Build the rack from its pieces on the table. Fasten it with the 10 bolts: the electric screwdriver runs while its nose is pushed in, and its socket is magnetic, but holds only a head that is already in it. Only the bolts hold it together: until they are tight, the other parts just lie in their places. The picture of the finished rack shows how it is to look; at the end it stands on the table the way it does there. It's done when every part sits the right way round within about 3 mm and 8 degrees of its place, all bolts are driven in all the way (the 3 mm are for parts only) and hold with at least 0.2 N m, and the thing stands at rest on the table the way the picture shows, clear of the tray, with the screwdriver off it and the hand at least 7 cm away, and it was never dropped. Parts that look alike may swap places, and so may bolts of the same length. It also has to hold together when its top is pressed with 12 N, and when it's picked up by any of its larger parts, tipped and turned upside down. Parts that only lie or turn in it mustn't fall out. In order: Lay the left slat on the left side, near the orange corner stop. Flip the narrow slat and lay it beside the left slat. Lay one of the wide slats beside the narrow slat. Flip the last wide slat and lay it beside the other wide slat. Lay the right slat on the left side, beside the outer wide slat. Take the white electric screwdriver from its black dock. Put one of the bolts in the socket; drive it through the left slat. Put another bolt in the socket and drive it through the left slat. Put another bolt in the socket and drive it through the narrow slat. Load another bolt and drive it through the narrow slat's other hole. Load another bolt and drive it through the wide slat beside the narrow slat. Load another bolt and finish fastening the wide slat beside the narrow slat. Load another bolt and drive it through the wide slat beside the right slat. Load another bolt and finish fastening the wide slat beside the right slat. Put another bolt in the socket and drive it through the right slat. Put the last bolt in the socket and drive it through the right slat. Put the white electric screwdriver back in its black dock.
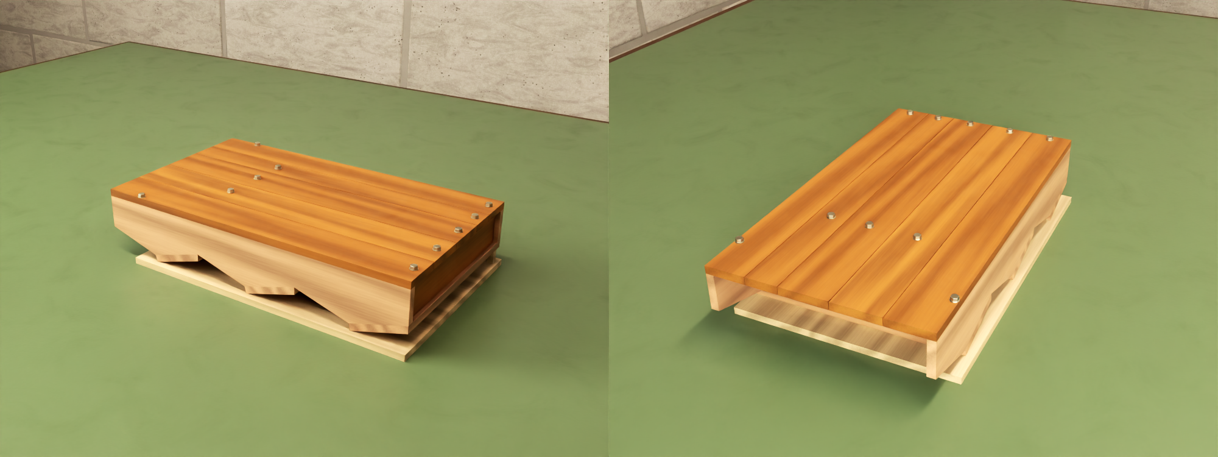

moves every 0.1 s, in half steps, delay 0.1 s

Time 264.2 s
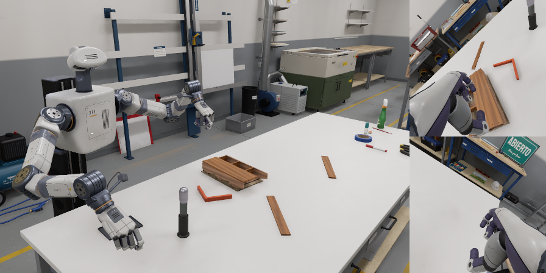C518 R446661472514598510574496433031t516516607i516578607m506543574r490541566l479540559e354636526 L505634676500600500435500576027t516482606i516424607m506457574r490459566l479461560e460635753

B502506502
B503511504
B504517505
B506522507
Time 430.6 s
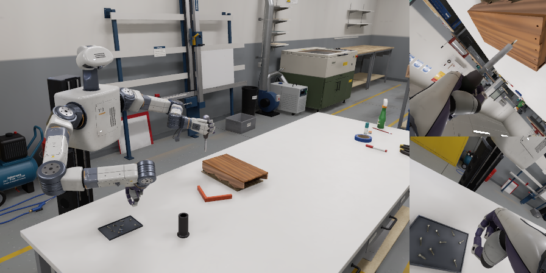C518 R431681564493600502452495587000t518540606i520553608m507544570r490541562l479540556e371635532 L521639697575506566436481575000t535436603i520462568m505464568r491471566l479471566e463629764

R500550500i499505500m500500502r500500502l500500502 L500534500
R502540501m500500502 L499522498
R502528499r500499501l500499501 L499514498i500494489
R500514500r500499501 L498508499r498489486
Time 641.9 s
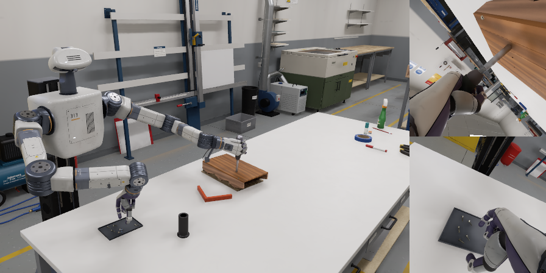C518 R425686548499597475449521583043t515507618i515586619m506544574r490540566l478539559e365629522 L559653662573510568434481573000t535436603i520461566m505463567r491469565l478470563e461640714

hold
L502510499m500492493
hold
hold
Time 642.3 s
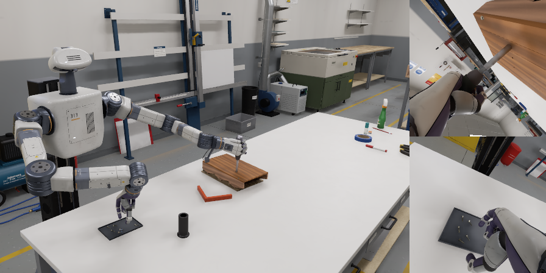C518 R425686548499597475449521583043t515507618i515586619m506544574r490540566l478539559e365629522 L559653662573510568434481573000t535436603i520461566m505463567r491469564l478471563e461640714

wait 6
Ll499489484
hold
hold
L500508500501498498500m500492494
L498504501502492499500
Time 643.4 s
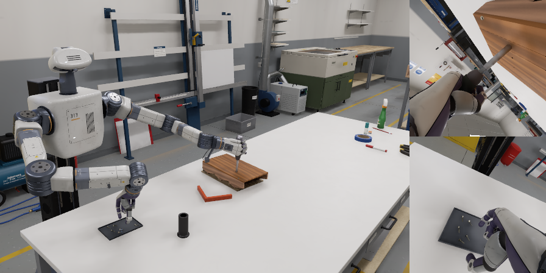C518 R425686548499597475449521583043t515507618i515586619m506544574r490540566l478539559e365629522 L559653662573510568434481573000t535436603i520461566m505463567r491469564l478471563e461640714

L496500501502490499500
L498498501502492499500
L498496499
L499494498
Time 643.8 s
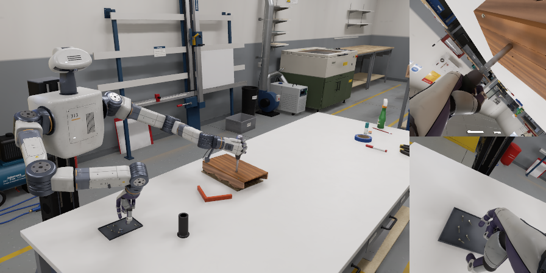C518 R426686548499597475449521583043t515507618i515586619m506544574r490540566l478539559e365629522 L559652663569510572431481570000t535436603i520461566m505463567r491469565l478471563e462640712

L499490498m500493493
L500488500
L500488500
hold
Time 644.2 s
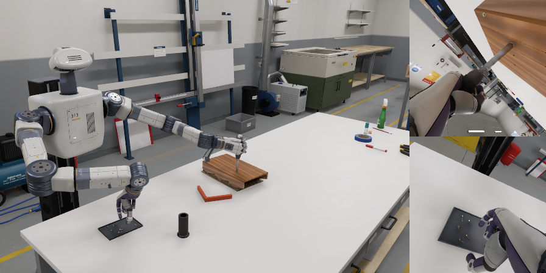C518 R426686548499597475449521583043t515507618i515586619m506544574r490540566l478539559e365629522 L559651663569509572431480569000t535436603i520461566m506463567r491469565l478471563e462640712

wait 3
Ll500488484
hold
L500498500499500502500
hold
Ll499489484
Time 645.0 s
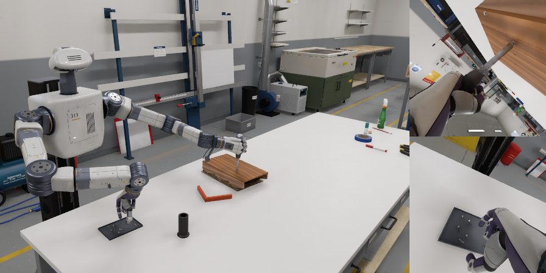C518 R426686548499597475449521583043t515507618i515586619m506544574r490540566l478539559e365629522 L559651663569509572431480569000t535436603i520461566m506463567r491469565l479470563e462640712

hold
Li501495491
hold
hold
hold
hold
hold
hold
hold
hold
hold
Li500494492
hold
hold
Ll499489485
hold
hold
hold
hold
hold
hold
hold
Lm499492493
hold
hold
hold
hold
Lr498490491
hold
Ll499489484
hold
hold
hold
hold
hold
Lm500493493r499490490
Li500494491
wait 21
Lm500492494
hold
hold
hold
hold
Lm500493493
hold
hold
hold
Lr499490489
hold
hold
hold
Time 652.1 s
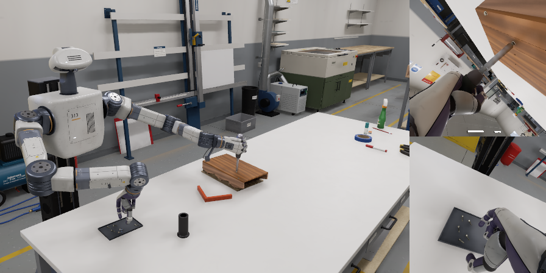C518 R426686548499597475449521583043t515507618i515586619m506544574r490540566l478539559e365629522 L559651663569509572431480569000t535436603i520461566m505463567r491469564l478471563e462640712

hold
hold
hold
hold
Lr498490490
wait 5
Li501494491
hold
Lr499490490
hold
hold
hold
Lm499492493
hold
R497500497500502500500
R491504492500504500500
R481510485500506500500
R472514477500510500500 Li500494492
R471518473500510500500
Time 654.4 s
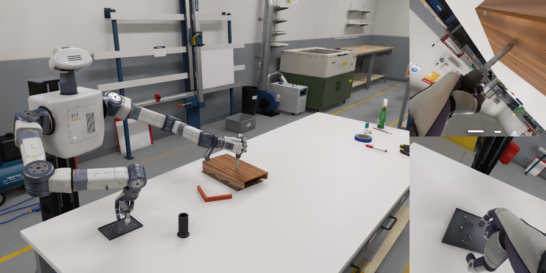C518 R423688546498597475451521585043t515507618i515586619m506544574r490540566l478539559e363629521 L559651663569509572431480569000t535436603i520461566m505463567r491469564l478471563e462640712

R474520476500510500500
R481520485
R491518492 Lr499489491
R498516501
